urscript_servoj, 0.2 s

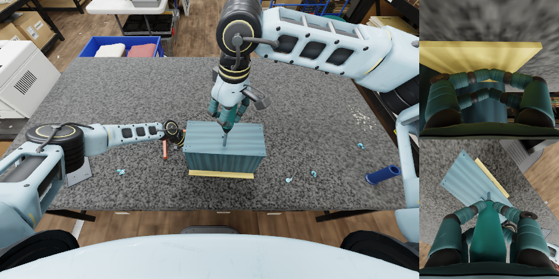R joints 96 28 -83 107 -83 98 127, 405 -48 1094, 1 -1 -100, -69 72 -1, 9, tips 21 -12 129, 19 13 129, -19 7 128, -19 -8 128. L joints 63 26 -107 69 -52 33 8, 463 11 773, -4 -66 -75, 100 -5 0, 0, tips 19 6 106, 19 -5 106, -19 -6 108, -19 6 108. Torso joints 754. Base. Head 0 58. Camera 120 -1 1440, 53 0 -85, 0 -100 0
servoj([1.6746, 0.4814, -1.4565, 1.8697, -1.4410, 1.7035, 2.2119]) # right
rq_move(235) # right
set_thumb([0.021, -0.012, 0.129]) # right
set_index([0.019, 0.013, 0.129]) # right
set_middle([-0.019, 0.007, 0.128]) # right
set_ring([-0.019, -0.008, 0.128]) # right
servoj([1.0994, 0.4552, -1.8721, 1.2008, -0.9047, 0.5810, 0.1375]) # left
rq_move(255) # left
set_thumb([0.019, 0.006, 0.106]) # left
set_index([0.019, -0.005, 0.106]) # left
set_middle([-0.019, -0.006, 0.108]) # left
set_ring([-0.019, 0.006, 0.108]) # left
set_torso([0.754])
set_base([0.000, 0.000, 0.0000])
set_head([0.0011, 1.0132])

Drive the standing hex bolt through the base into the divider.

servoj([1.6855, 0.4760, -1.4462, 1.8606, -1.4270, 1.7157, 2.2025]) # right
rq_move(255) # right
set_thumb([0.018, 0.010, 0.117]) # right
set_index([0.019, -0.020, 0.107]) # right
set_middle([-0.019, -0.021, 0.107]) # right
set_ring([-0.019, 0.020, 0.108]) # right
servoj([1.0767, 0.4530, -1.8561, 1.1797, -0.8927, 0.5896, 0.1074]) # left
set_thumb([0.019, 0.005, 0.106]) # left
set_index([0.019, -0.001, 0.105]) # left
set_middle([-0.019, -0.001, 0.105]) # left
set_ring([-0.019, 0.001, 0.105]) # left
set_base([0.000, 0.000, -0.0003])
